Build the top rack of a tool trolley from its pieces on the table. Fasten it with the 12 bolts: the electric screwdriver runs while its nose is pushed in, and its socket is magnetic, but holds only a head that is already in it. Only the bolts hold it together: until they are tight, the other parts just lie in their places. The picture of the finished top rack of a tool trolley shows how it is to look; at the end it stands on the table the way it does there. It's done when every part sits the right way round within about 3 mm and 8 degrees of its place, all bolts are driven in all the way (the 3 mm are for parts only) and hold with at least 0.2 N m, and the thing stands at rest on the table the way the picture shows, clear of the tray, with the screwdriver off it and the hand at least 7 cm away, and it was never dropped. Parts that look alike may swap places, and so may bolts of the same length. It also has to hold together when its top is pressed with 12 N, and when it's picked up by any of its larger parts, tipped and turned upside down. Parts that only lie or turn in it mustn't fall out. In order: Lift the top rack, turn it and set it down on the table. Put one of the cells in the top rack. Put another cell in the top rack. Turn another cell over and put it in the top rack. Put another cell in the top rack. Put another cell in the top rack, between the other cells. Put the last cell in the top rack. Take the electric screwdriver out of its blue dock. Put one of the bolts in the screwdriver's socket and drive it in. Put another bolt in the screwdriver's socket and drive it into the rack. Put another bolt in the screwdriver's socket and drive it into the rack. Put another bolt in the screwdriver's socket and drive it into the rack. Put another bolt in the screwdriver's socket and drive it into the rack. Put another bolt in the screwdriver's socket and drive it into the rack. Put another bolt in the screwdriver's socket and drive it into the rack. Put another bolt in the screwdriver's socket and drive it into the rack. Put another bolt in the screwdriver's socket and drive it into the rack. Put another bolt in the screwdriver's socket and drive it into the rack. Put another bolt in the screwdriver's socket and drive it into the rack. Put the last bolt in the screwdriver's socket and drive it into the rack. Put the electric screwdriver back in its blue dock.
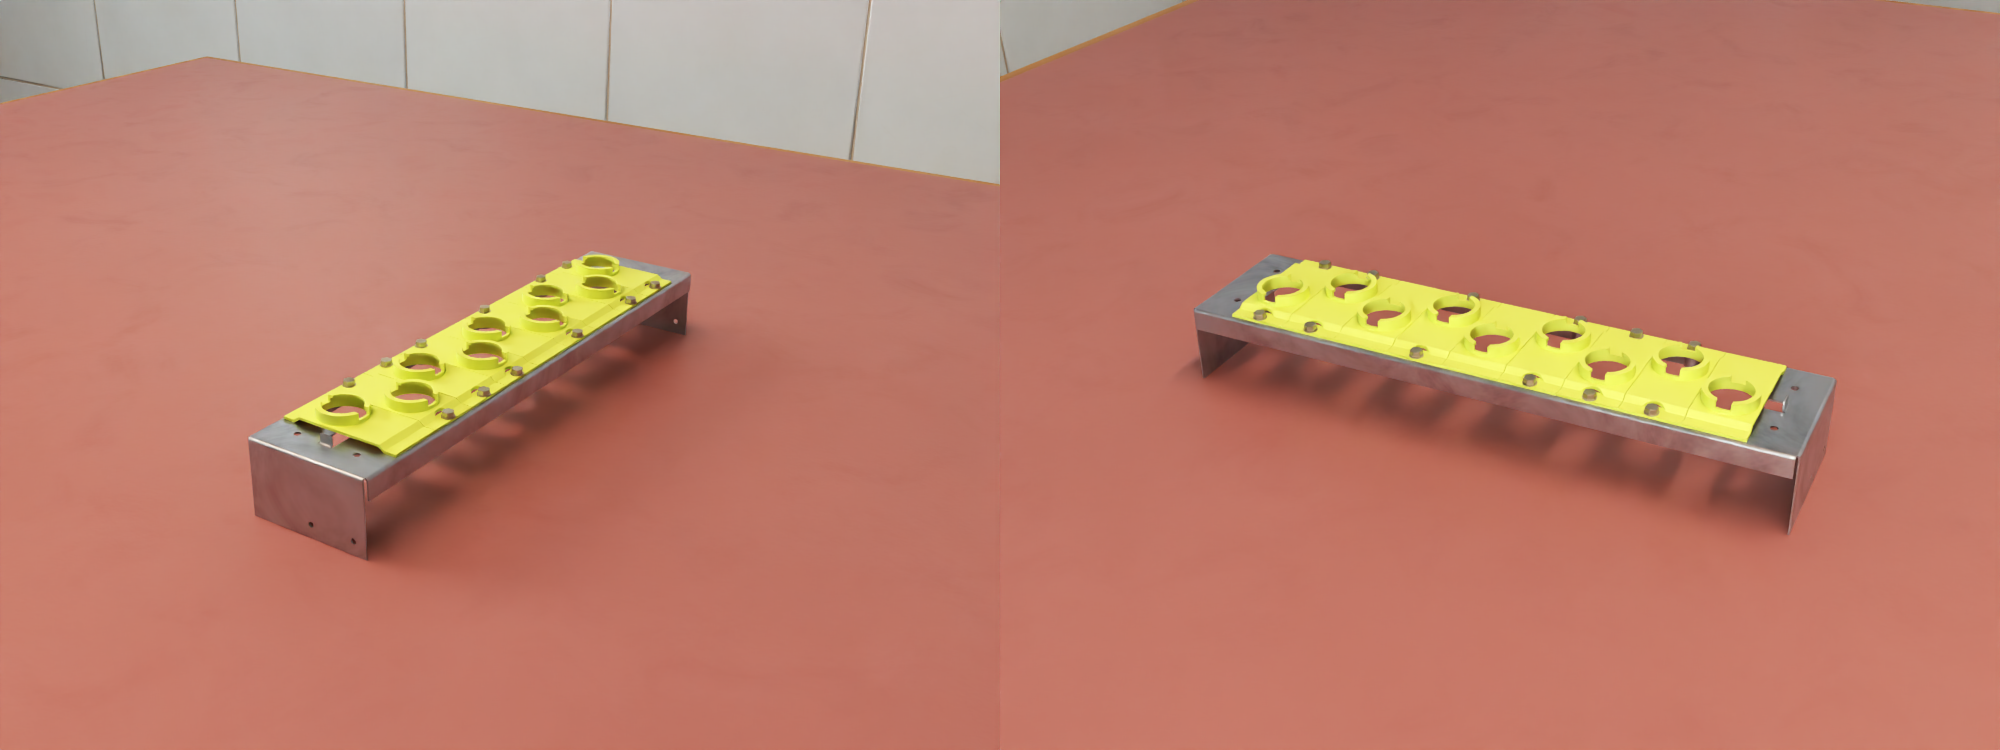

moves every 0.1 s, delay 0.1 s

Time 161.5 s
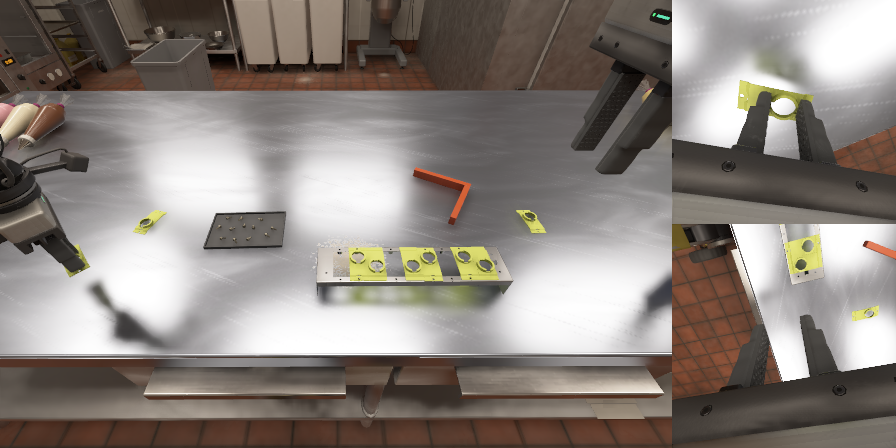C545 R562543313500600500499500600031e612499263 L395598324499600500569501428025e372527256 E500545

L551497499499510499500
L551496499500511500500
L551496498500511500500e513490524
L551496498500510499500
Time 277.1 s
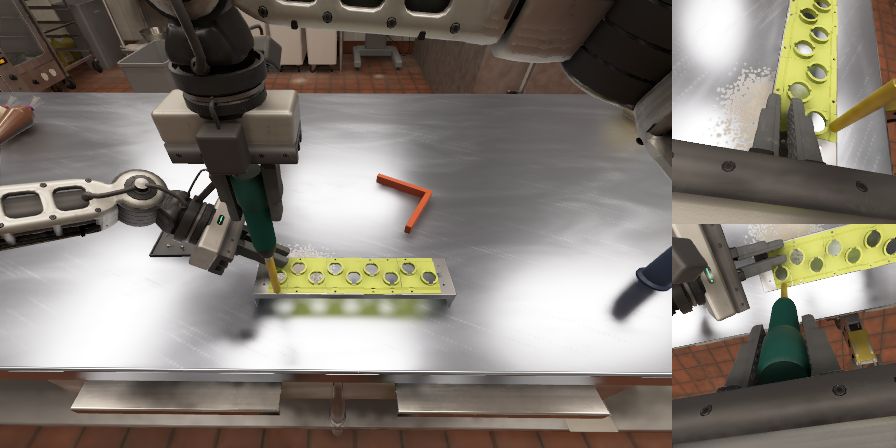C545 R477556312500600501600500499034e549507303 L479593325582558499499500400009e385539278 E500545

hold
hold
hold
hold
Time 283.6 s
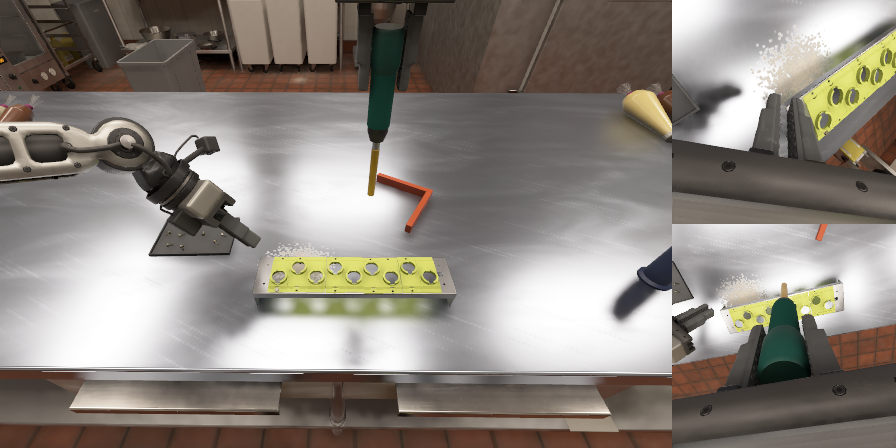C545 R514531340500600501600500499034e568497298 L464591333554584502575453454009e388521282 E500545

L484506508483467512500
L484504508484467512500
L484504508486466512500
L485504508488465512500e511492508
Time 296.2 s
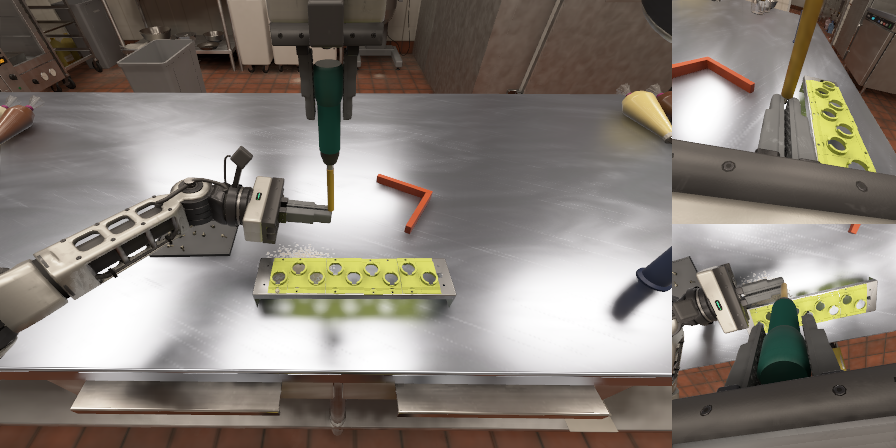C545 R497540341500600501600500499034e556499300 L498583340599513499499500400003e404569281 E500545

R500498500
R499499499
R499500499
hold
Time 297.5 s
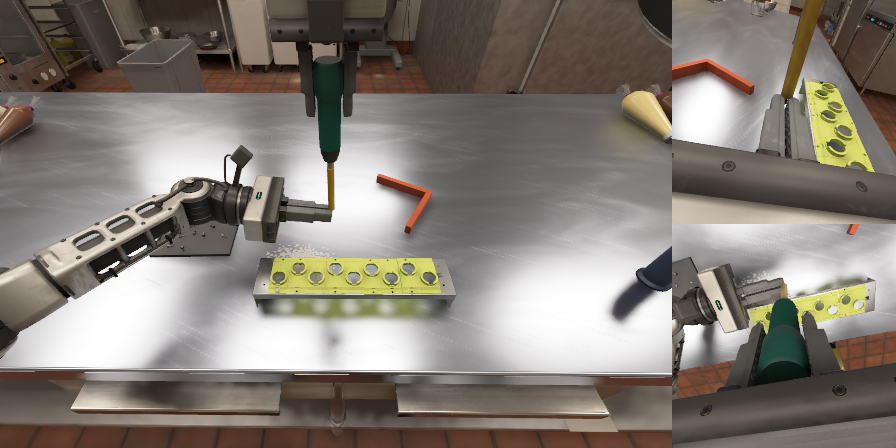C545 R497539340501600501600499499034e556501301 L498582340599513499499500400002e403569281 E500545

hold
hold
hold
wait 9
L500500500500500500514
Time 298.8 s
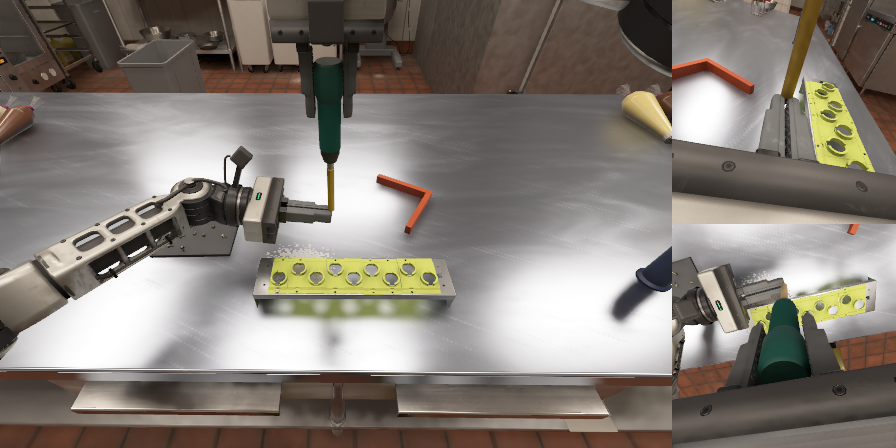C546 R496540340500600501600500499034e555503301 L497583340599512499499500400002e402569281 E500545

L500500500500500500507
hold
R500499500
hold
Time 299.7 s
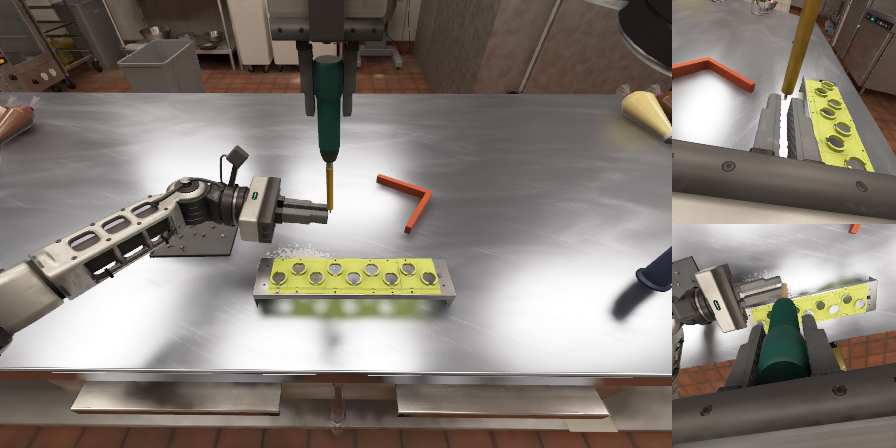C546 R496539340500600501600500499034e555503301 L494583340599513499499500400008e401569280 E500545

R492499494 L474506484500500510500
R485504490 L473507479500500514500
R478510485 L473508475500501517500
R472515480 L472509473500501517500
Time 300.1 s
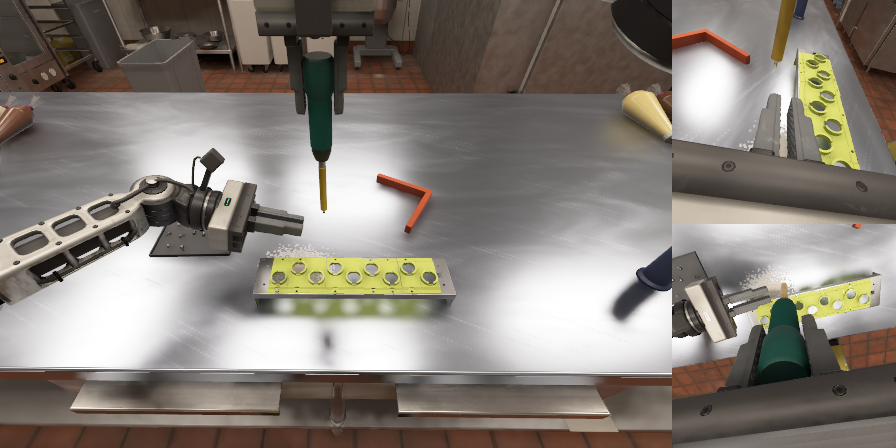C545 R493538338500600501600500499034e553502301 L484584333596528499499500400008e391561274 E500545

R470517478 L474511474500500517500
R473517481 L479511478500500515500
R480516486 L487510482500501511500
R488514491 L494511488499501507500
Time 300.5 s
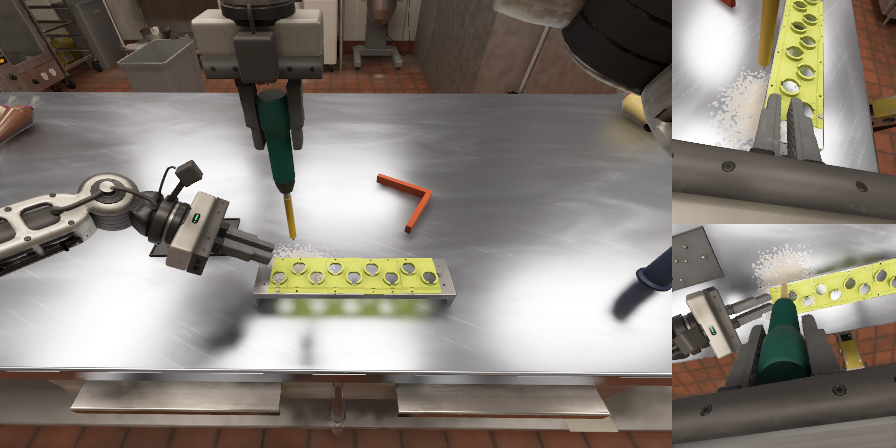C545 R481546329500600501600500499034e547505302 L473589323586551500499500400008e381551267 E500545

R494510495 L498511493499500505500
R497506499 L501509497
R499503500 L502507499
L502505500
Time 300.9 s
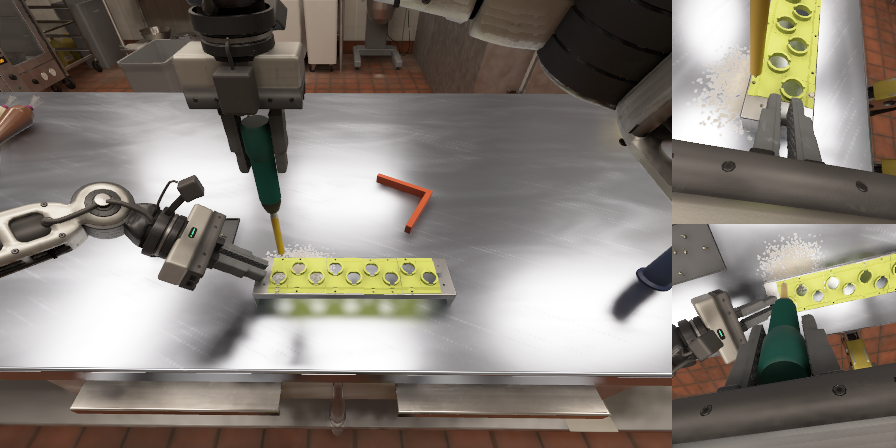C545 R477551327500600501600500499034e544507302 L472593319582558499499500400008e380550265 E500545

L501504500
hold
hold
hold
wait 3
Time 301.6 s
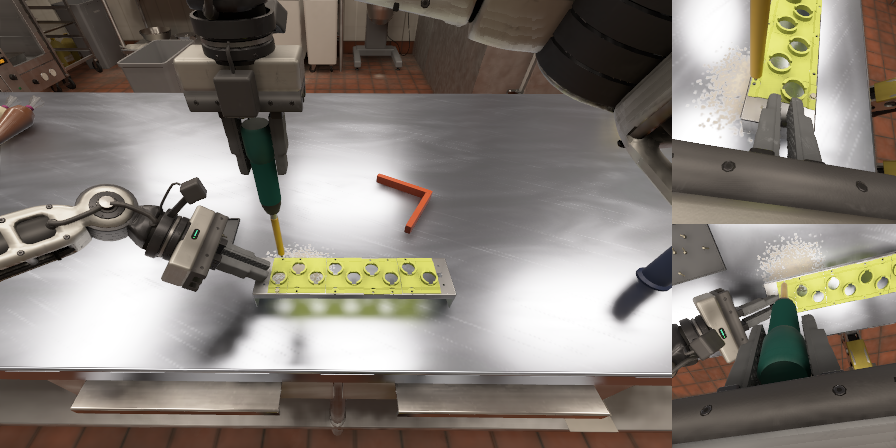C545 R477551327500600501600500499034e545507302 L472594319582557499499500400008e380551266 E500545

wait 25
R500501500
R500502501
R500502501
R500502501 L500503499
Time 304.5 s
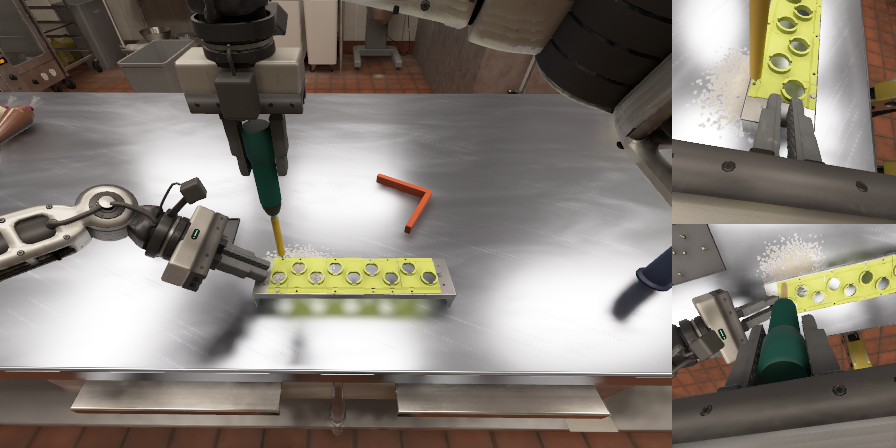C545 R477552327500600501600500499034e545507303 L472594319582557499499500400008e380551266 E500545

R500503500
R500502500
R500501500
R500501501
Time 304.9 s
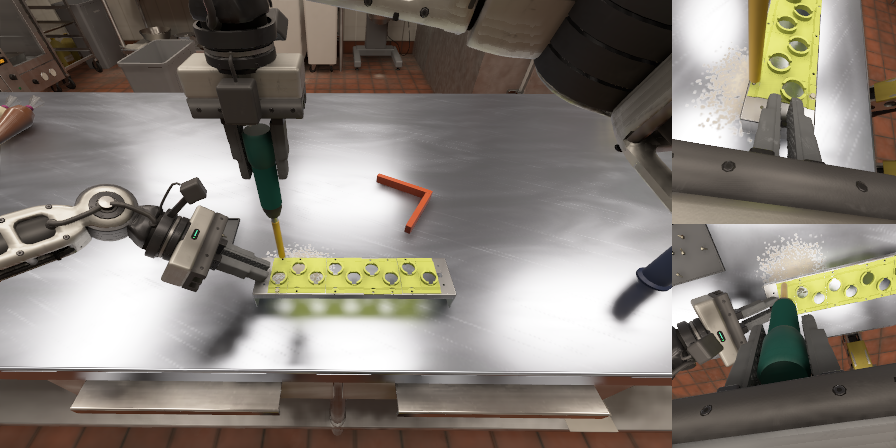C545 R477553327500600501600500499034e545508303 L472594319582557499499500400008e380551266 E500545

R500501501
hold
hold
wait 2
Le502508497
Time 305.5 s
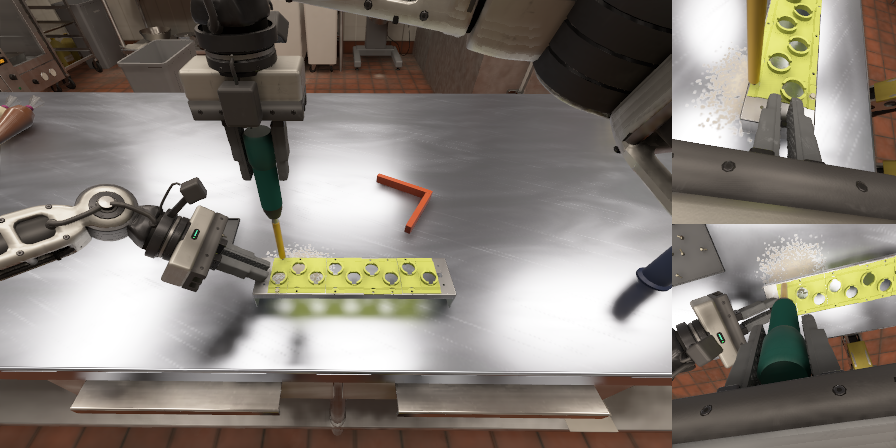C545 R477554327500600501600500499034e545508303 L472594319582557499499500400008e380551266 E500545

hold
R500500500
hold
hold
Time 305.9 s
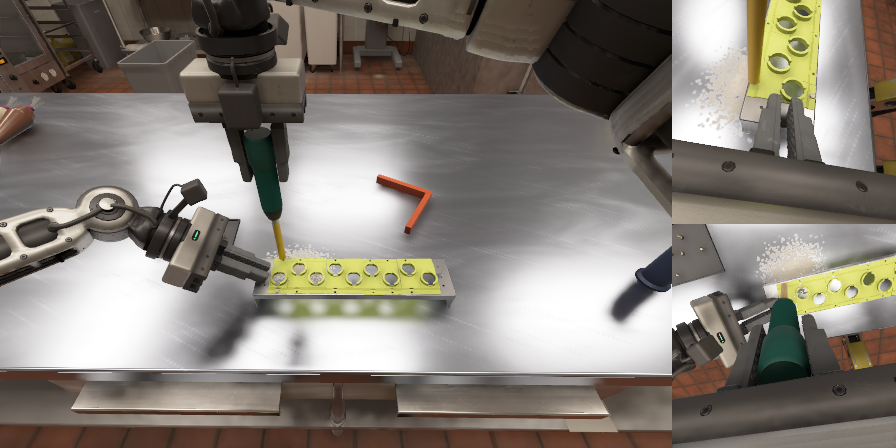C546 R476555327500600501600500499034e544509303 L471595319582557499499500400008e380553265 E500545

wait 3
R500500500
R500502500
R500505500
R500505500
R500506500
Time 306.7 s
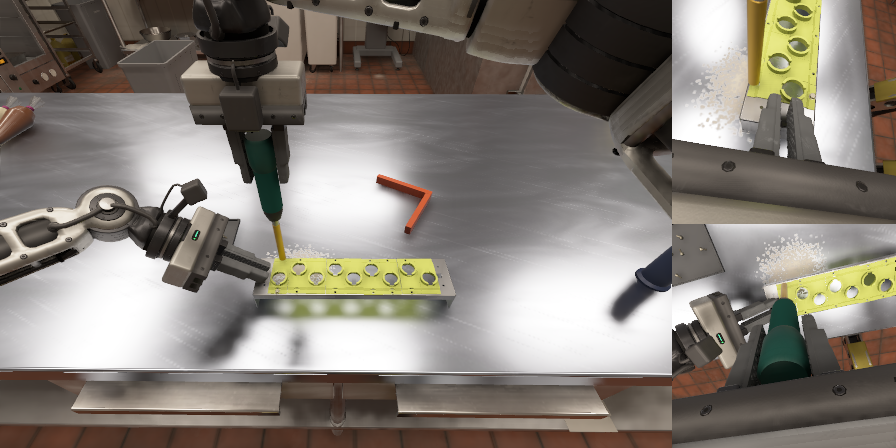C546 R476555327500600501600500499034e544509303 L471595319582557499499500400008e380553265 E500545

hold
hold
hold
R500505501
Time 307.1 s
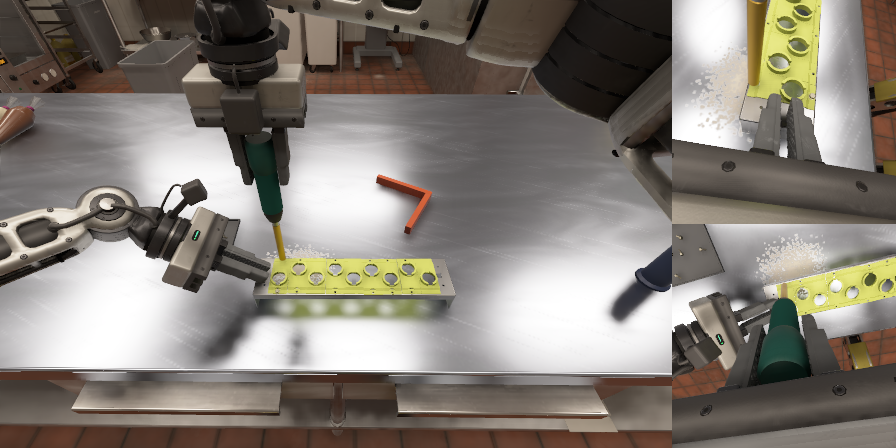C546 R476556327500600501600500499034e544510303 L471595319582557499499500400008e380553265 E500545

hold
hold
hold
R500505500
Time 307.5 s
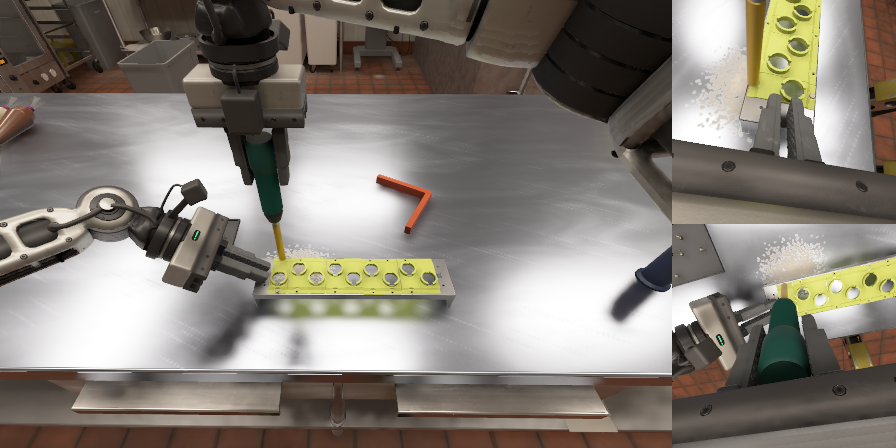C546 R476556327500600501600500499034e544510303 L471595319582557499499500400008e380553265 E500545

hold
hold
R500505500
hold
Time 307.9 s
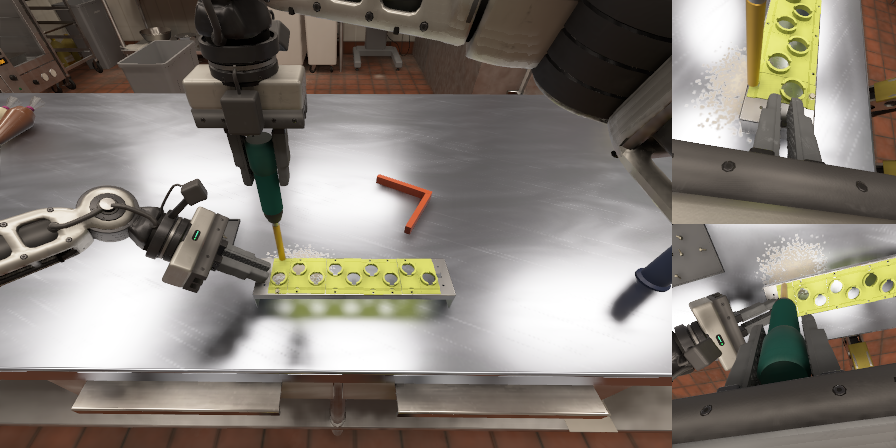C546 R476556327500600501600500499034e544510303 L471595319582557499499500400008e380553265 E500545

hold
R500505500
hold
R500505500
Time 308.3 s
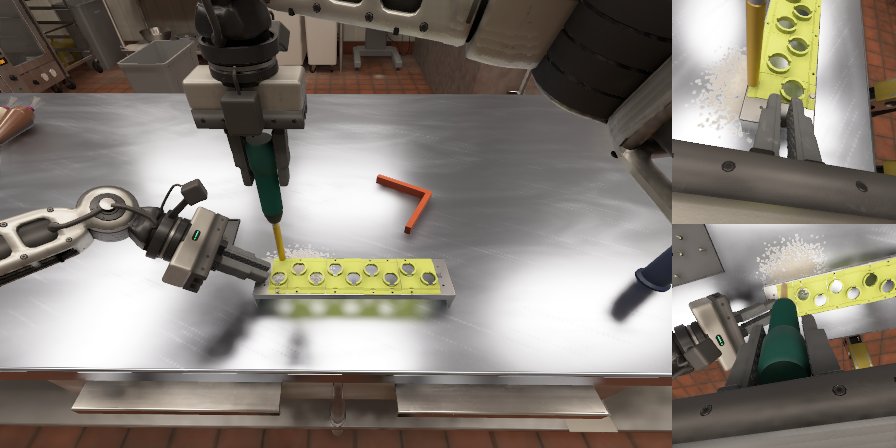C546 R476556327500600501600500499034e544510303 L471595319582557499499500400008e380553265 E500545

hold
R500505500
hold
R500505500
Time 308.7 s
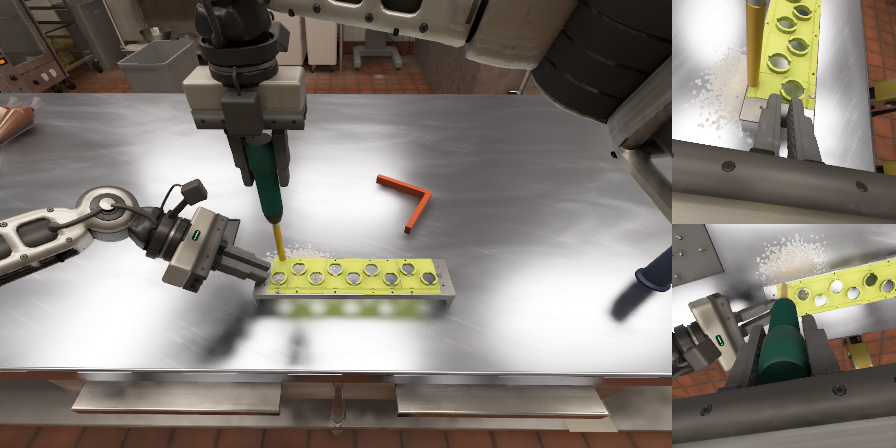C546 R476556327500600501600500499034e544510303 L471595319582557499499500400008e380553265 E500545

hold
R500506500
hold
hold
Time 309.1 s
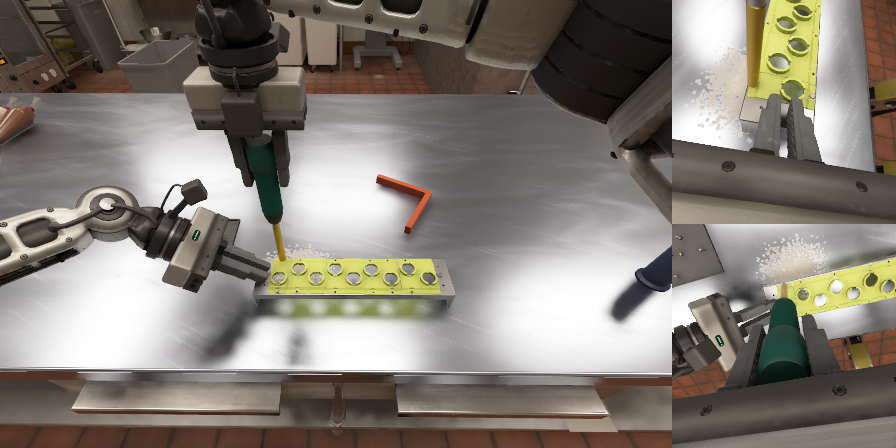C546 R476557327500600501600500499034e544510303 L471595319582557499499500400008e380553265 E500545

hold
hold
hold
hold
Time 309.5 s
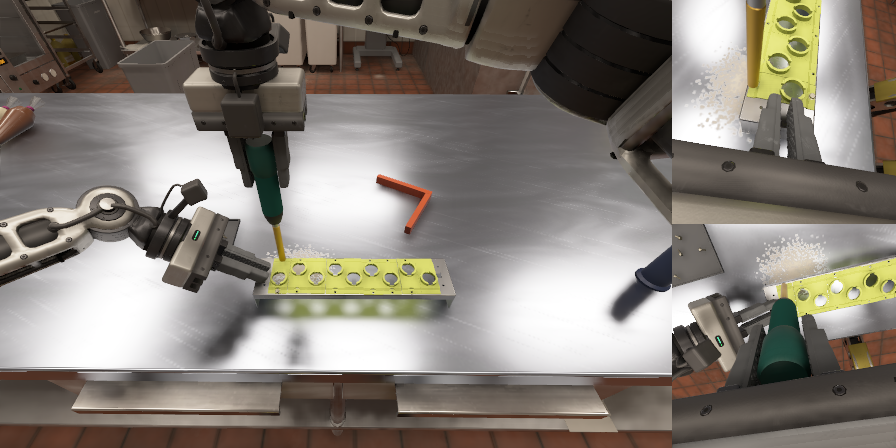C546 R476557327500600501600500499034e544510303 L471595319582557499499500400008e380553265 E500545

hold
hold
R500505500
hold
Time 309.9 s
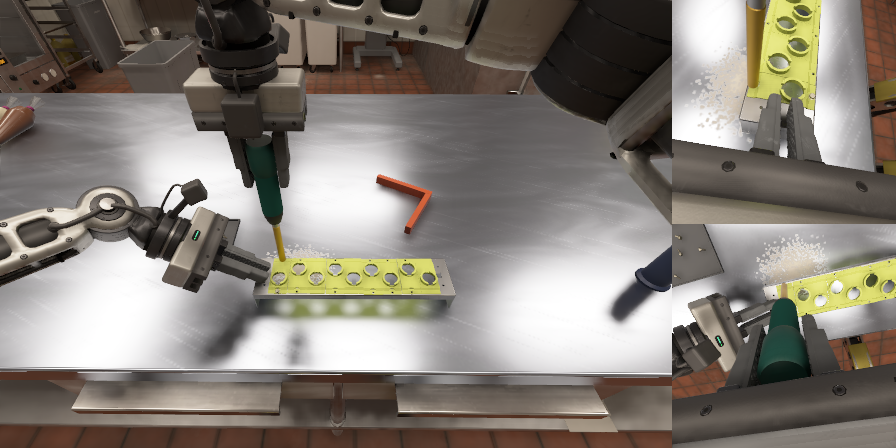C546 R476557327500600501600500500034e544510303 L471595319582557499499500400008e380553265 E500545

hold
hold
Re500518504
hold
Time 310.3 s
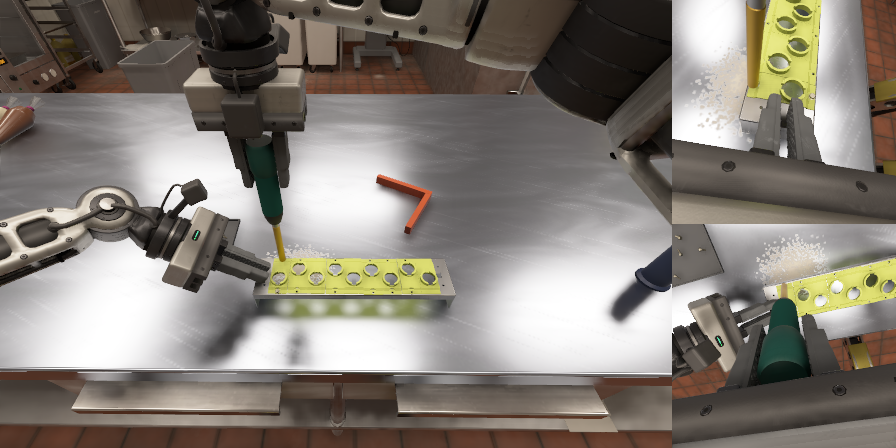C546 R476557327500600501600500499034e544513304 L471595319582557499499500400008e380553265 E500545

hold
hold
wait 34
L499504500
R500503500 L499505500
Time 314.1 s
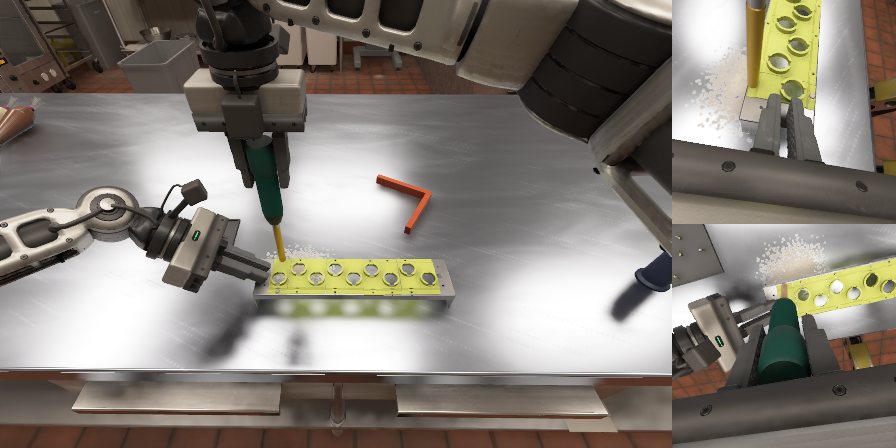C546 R476557327500600501600500499034e544514304 L471595319582557499499500400008e380553265 E500545

R500501500 L499506500
R500498500
R500494500 L500507500
R502489501 L499507499
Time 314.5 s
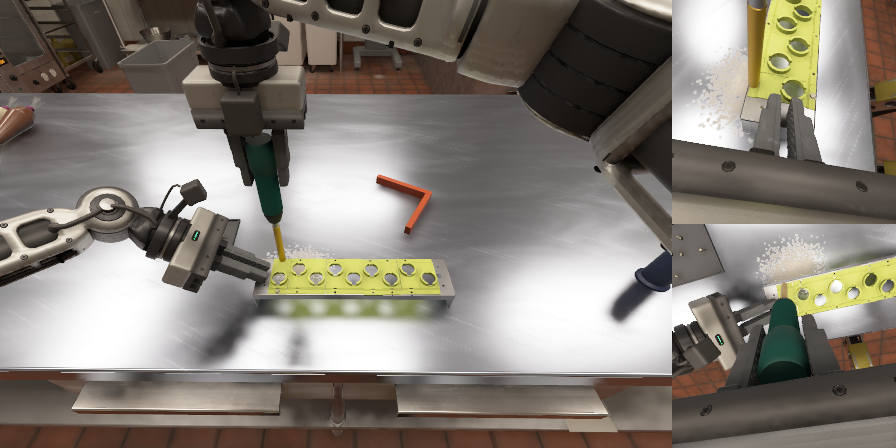C546 R476556327500600501600500499034e544514304 L471595319582557499499500400008e380554265 E500545

R506483502 L499506499
R513483505 L498503499
R521483509 L496498500500501502500
R529481512e522489498 L493492503501502504505
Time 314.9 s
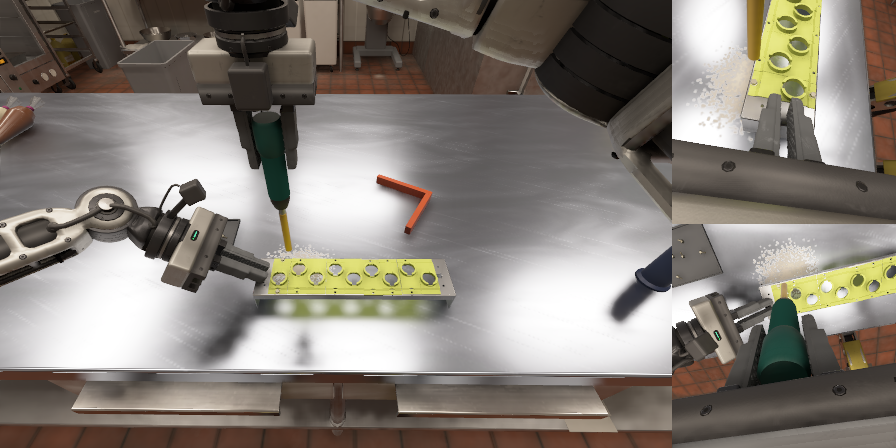C546 R481550329500600501600500499034e546511304 L471595319582557499499500400008e380553265 E500545

R535480513e527483495 L488488510503503508500
R539479514 L482491517505505513500
R540479515e527483493 L476498525507508519500
R538481515 L471505532508510524500
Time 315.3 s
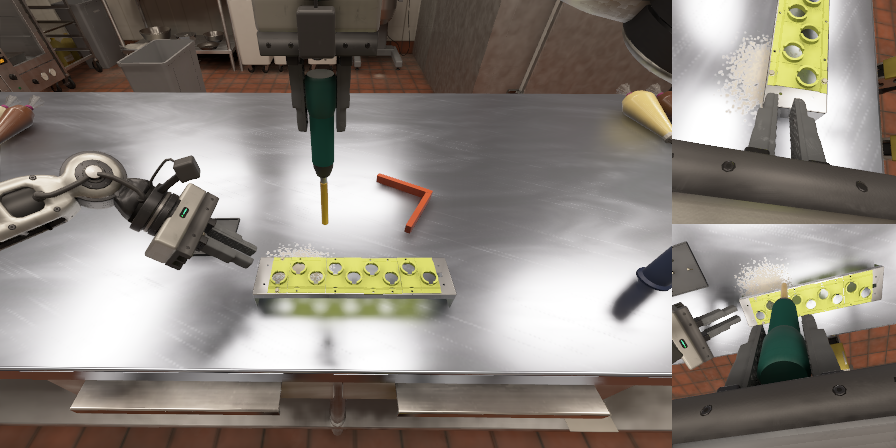C545 R497540335500600501600500499034e558504302 L465590325572569498492505400013e381549268 E500545

R533483513e520489493 L468508536508512527500
R527486510e515488493 L466510537508513529500
R519490507 L465510538507514529503
R511494504e506493496 L467510536506514528500
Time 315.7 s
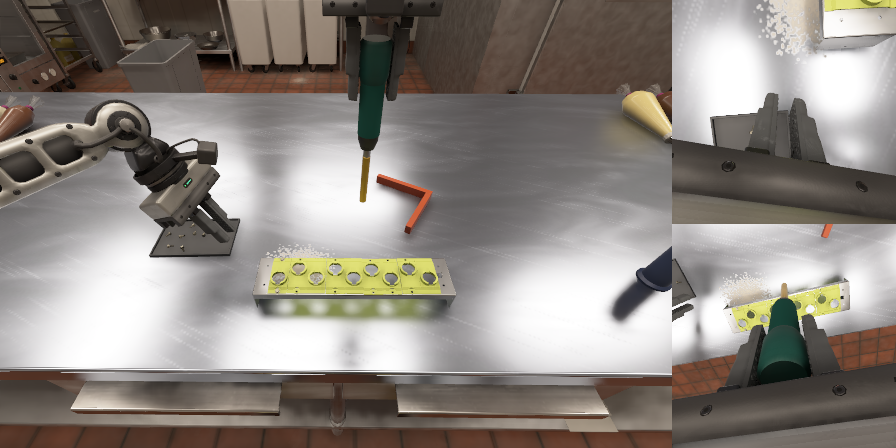C545 R512533340500600501600500499034e568498298 L449594343532595497467509406014e391543284 E500545

R505497502 L471511532504513525497
L477512525503510520500
L484513517502507514500
L491513510502504508500
